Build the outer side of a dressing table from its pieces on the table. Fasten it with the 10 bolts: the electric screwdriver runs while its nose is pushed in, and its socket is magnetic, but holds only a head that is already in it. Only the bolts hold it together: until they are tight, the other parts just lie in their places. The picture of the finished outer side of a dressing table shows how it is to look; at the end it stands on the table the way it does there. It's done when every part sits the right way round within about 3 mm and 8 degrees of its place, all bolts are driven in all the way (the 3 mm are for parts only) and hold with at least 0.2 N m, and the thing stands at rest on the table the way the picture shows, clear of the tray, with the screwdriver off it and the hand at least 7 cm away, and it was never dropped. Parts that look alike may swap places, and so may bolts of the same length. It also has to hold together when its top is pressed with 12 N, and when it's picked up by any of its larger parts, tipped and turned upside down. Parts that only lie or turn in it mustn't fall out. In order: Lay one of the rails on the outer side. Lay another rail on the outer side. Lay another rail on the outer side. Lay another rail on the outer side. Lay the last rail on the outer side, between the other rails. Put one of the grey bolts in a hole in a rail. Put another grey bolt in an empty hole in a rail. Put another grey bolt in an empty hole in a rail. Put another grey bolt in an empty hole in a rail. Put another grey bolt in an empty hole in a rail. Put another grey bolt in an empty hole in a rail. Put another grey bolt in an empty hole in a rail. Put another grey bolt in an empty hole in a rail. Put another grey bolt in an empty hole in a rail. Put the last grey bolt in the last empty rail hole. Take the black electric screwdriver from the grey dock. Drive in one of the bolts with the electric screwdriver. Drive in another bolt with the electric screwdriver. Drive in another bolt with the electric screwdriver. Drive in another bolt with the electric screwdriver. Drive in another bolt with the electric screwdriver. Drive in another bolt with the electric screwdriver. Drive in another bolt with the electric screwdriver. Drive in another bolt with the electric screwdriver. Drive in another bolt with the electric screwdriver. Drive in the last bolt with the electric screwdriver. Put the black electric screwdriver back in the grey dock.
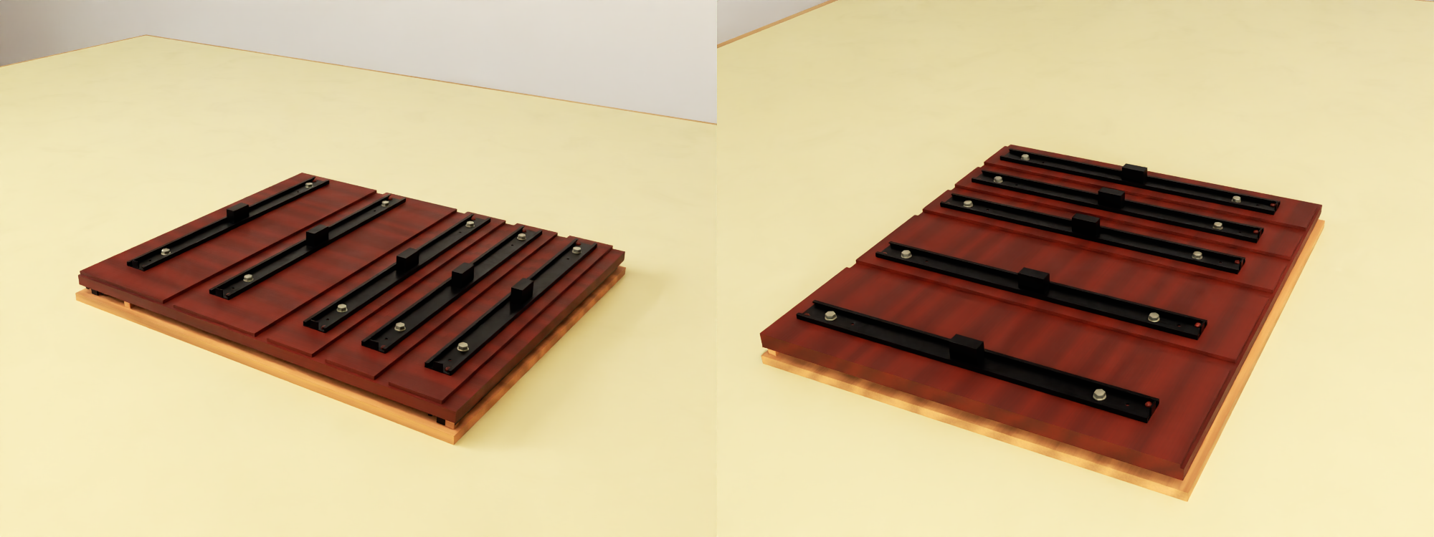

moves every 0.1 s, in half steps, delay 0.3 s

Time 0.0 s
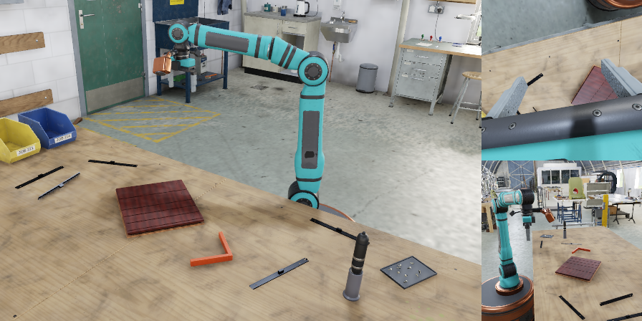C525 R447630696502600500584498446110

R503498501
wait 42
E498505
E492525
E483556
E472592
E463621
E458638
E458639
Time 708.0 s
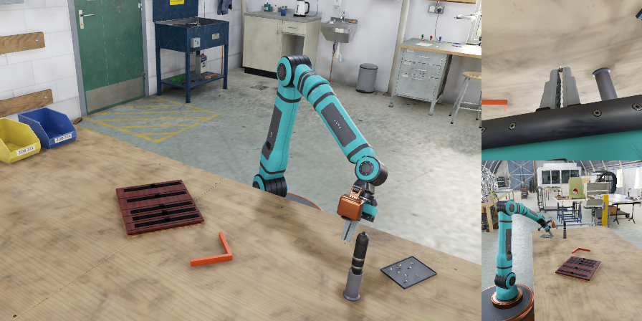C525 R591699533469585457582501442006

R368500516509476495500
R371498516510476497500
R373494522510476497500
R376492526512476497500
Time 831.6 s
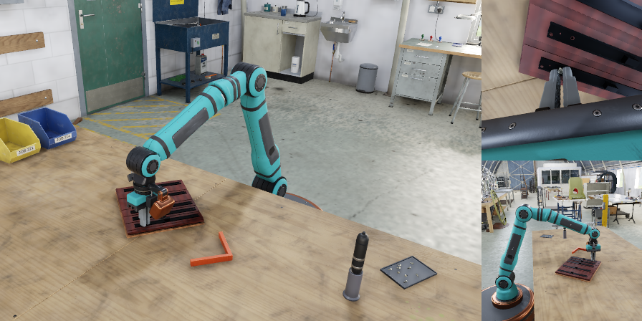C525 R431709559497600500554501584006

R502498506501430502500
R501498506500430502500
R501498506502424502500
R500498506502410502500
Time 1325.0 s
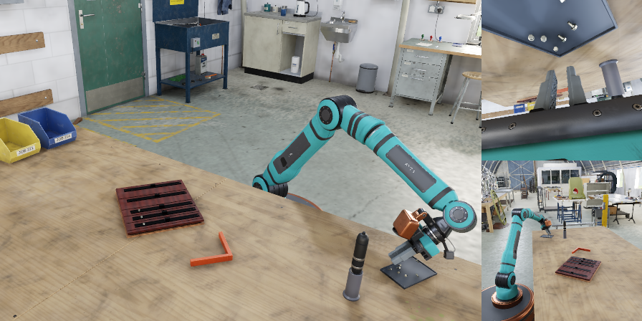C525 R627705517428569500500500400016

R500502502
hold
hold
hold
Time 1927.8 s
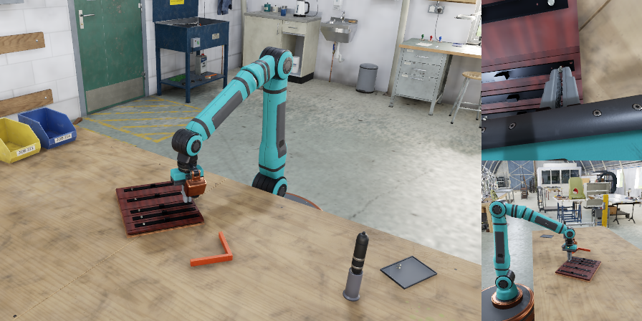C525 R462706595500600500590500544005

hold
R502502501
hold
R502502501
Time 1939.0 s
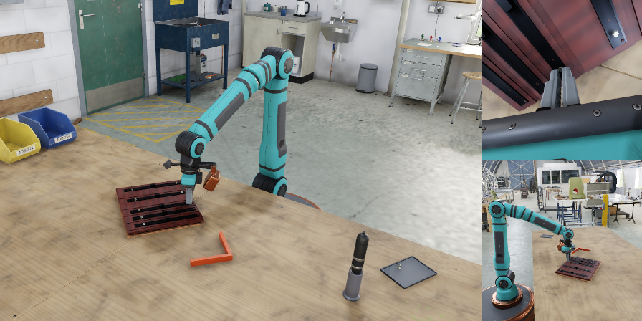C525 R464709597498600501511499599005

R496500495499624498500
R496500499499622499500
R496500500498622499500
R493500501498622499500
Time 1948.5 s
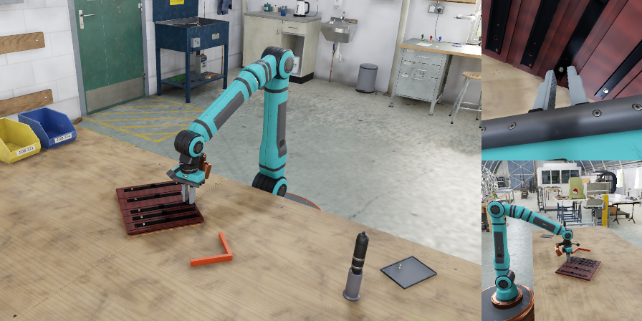C525 R463709598498600499412499547019

R500498500
hold
R500498500500500500497
hold
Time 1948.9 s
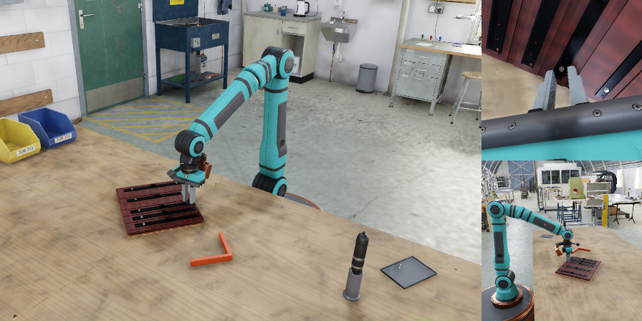C525 R463709598498600499412499547019

R501498502500500500497
hold
R501498502500500500506
hold
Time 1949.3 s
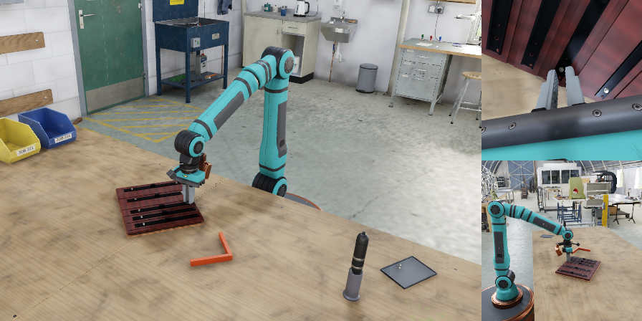C525 R463709598498600499412499547013

hold
hold
hold
hold
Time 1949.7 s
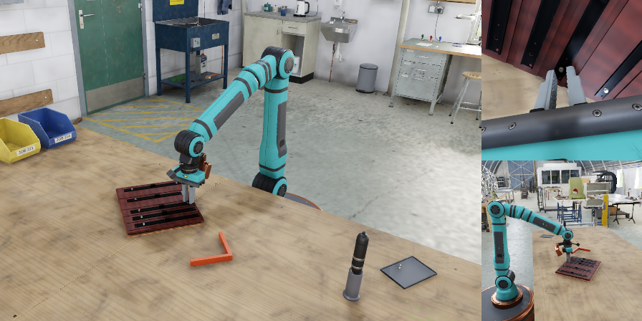C525 R463709598498600499412499547016

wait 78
R504484500
R508464498500498500500
R536454487504488498500
R574460472509478495500
R608476456512468494500
R623486447515464493500
R627494446515462494500
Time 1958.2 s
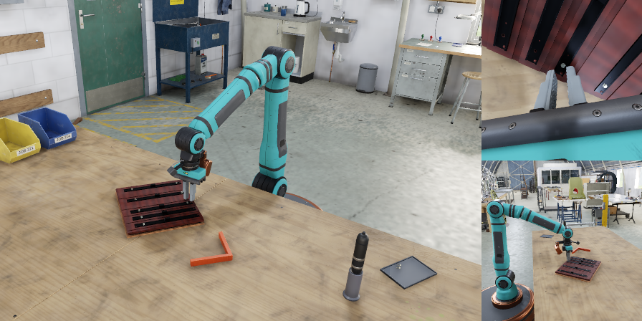C525 R465705598499600500411499546016

R625500446515462495500
R625502448515462496500
R625502447518462496500
R627500446518462497500
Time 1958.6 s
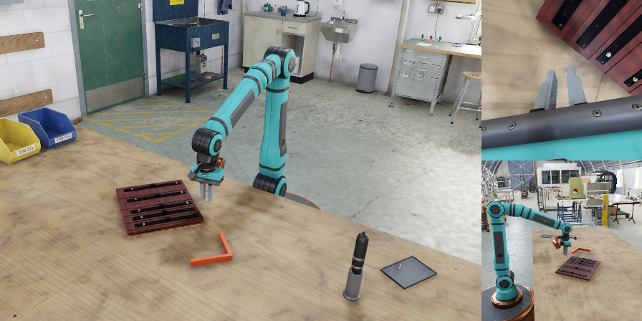C525 R483701590501600508404499527016

R629498445516462496500
R629498447516462497500
R628498450516464498500
R625498451516464501500
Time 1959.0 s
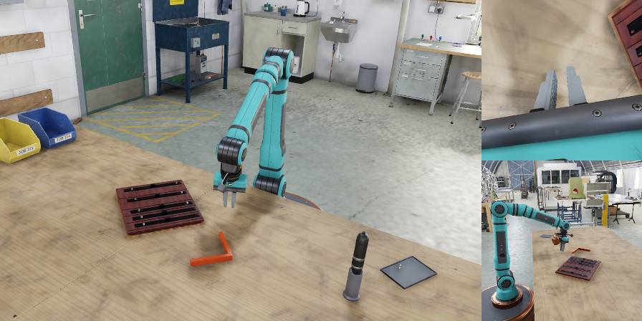C525 R504702581500598518400499505016

R624496453516462502500
R623496451516462503500
R624498450516462502500
R623500448515464504500
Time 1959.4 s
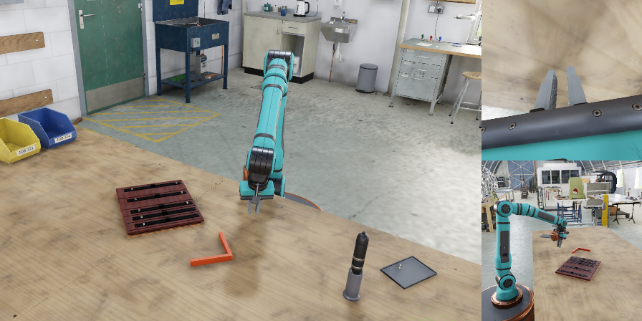C525 R525701572495596527401499484016

R620500446515462505500
R620498443515462506500
R620496442514462507500
R621496445514464508500
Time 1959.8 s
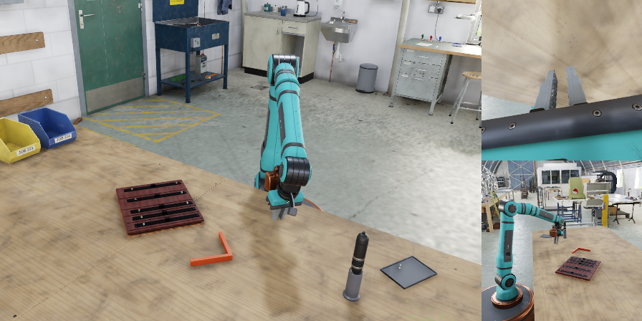C525 R545701563486593534407500462016

R619496449514464508500
R619496451513464509500
R621498452513464510500
R621498452512464510500
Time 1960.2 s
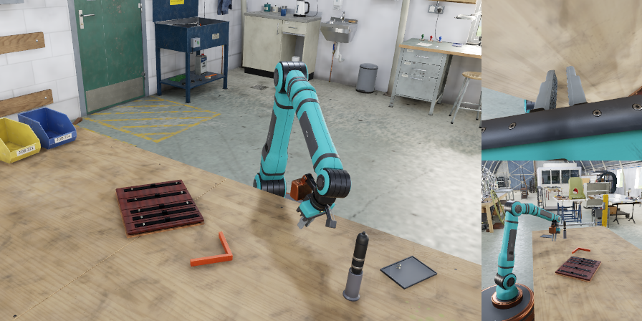C525 R566701553474589537418500443016

R619498448512462511500
R618498448509462513500
R619498446509462514500
R619498442508464514500
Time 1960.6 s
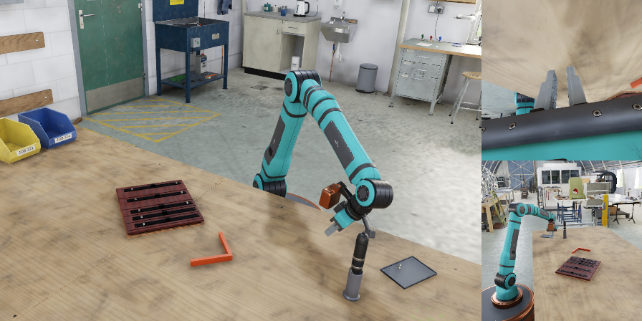C525 R586701544461584537432500427016

R618496439507464514500
R618496436506464515500
R616496436506464515500
R607504441504466514500
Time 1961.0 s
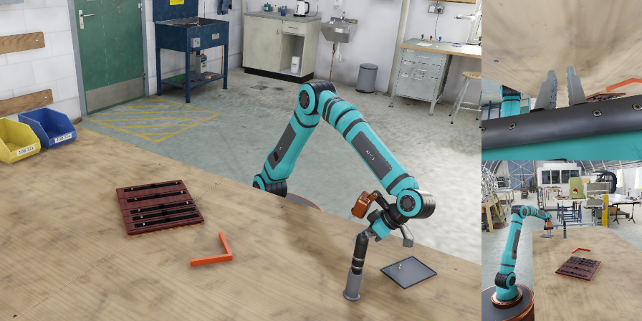C525 R606700534446578532450501414016

R595512451505468513500
R568524469503478509500
R538532487502488506500
R512532499
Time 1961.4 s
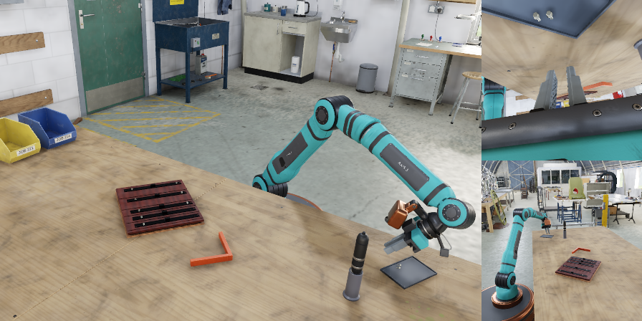C525 R626700523434572522469501405016

R501526504
R499516504
R499508504
hold
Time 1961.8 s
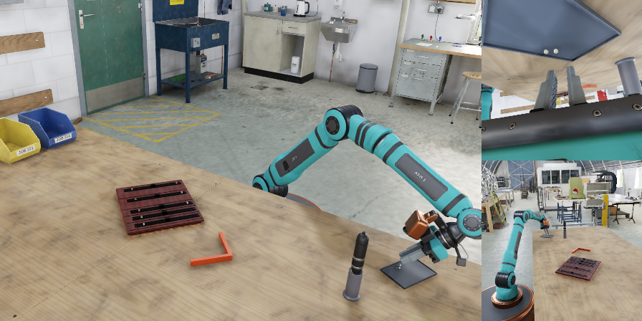C525 R635705519429569517478501402016

hold
hold
R500498502
hold
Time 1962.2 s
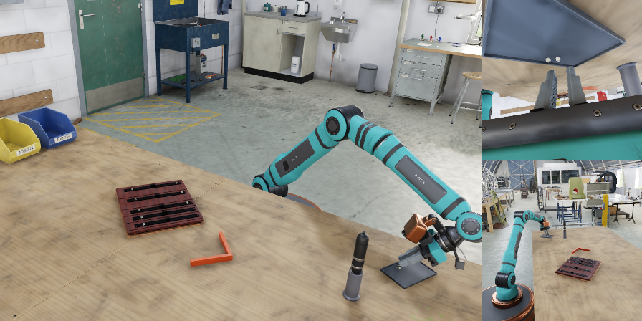C525 R635708519429569517478501402016

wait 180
R498496502
R494500501498498498500
R485504499495498497500
R480508494
R482510492
R488510492
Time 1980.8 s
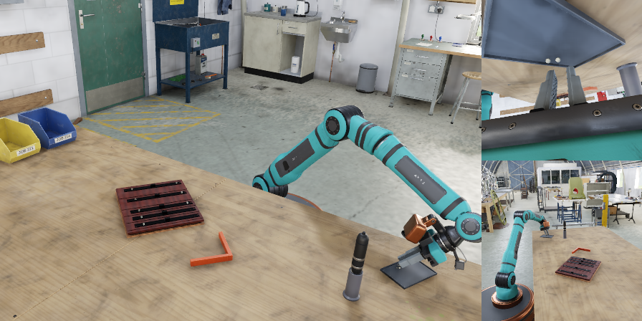C525 R635708519430569516479501402016

R493508497
R498504500
R500502502
R504500501
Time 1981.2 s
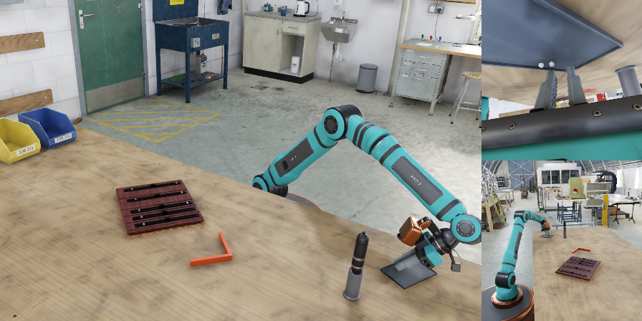C525 R632711518430570515479500402016

R508500500
R510498500
R513496501
R513496501
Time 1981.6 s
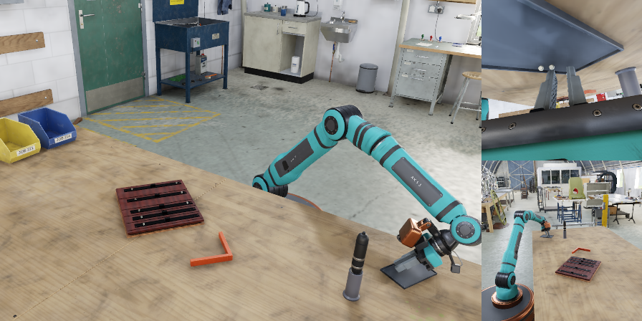C525 R632711518430570515479500402016

R512496499
R510498500
R508498498
R504496501
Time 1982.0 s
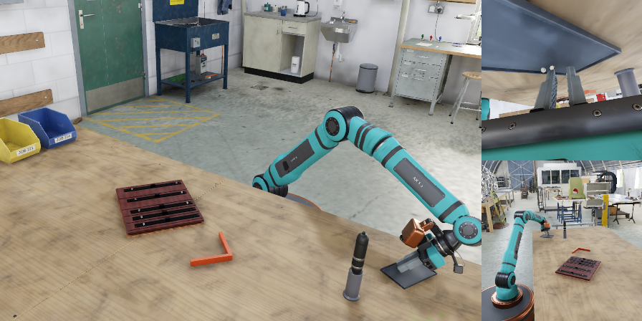C525 R634711517430570515479499402016

R502494502
R501488506
R502482508
R504480511
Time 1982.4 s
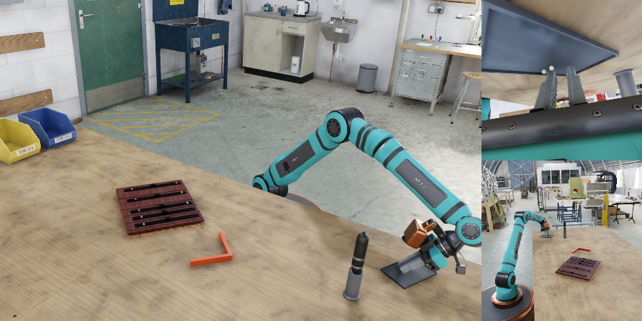C525 R636712517430570515479500402016

R509480512
R511486512
R510488510
hold
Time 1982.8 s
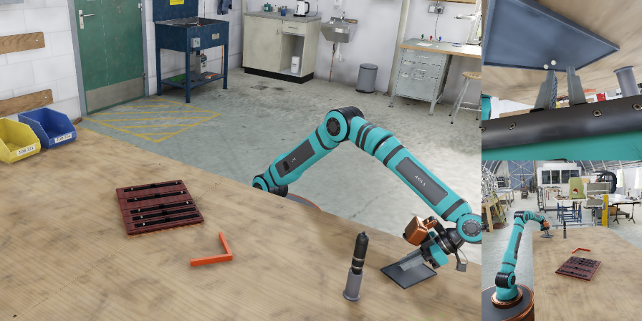C525 R636709518430570515479500402016

hold
hold
hold
hold
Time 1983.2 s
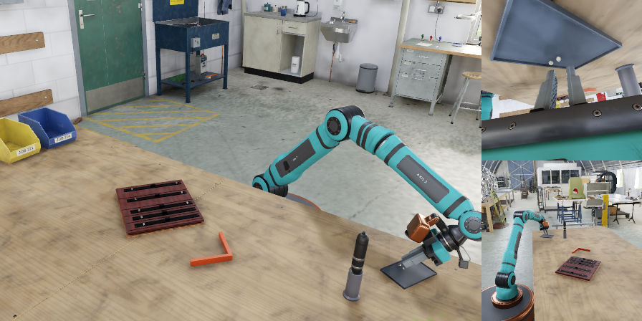C525 R638708519430570515479499402016

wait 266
R499500504500500500503
R497510505
R497520505500500500497
R497524503
R498522502
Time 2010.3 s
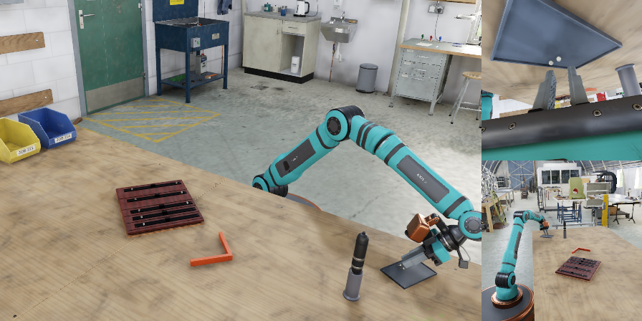C525 R638708519430570515479500402019

hold
hold
R498498502
R498498502500500498497
